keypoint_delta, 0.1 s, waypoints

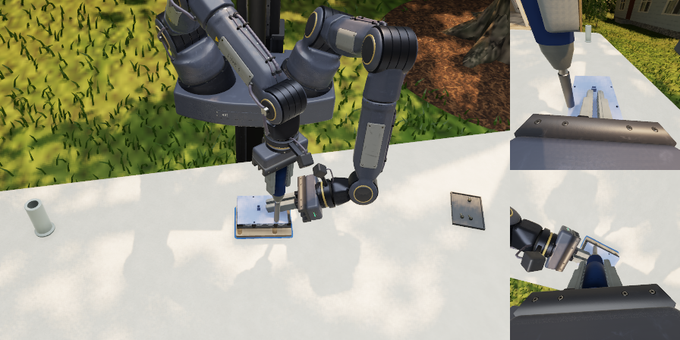R 55 741 724, 0 100 1, -83 1 -56, 33. L 44 858 766, -94 35 5, 6 1 100, 7. Base. Camera 920, 0 69 72, 100 0 0

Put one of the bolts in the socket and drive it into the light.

R499507501474500480529499517 L500501499500498506499498497 B500499500
